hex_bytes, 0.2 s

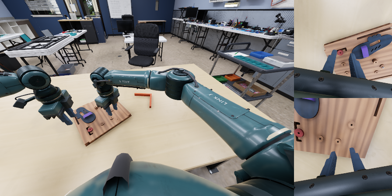R -187 407 352, -1 100 1, 41 0 91, 34. L -341 361 265, 0 100 0, -20 0 98, 32. Base. Head -12 42. Camera 493, 0 67 75, 100 0 0

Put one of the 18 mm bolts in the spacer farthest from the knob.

63A9307A07D280EA47BAB800800800800800800B5E800800800800800
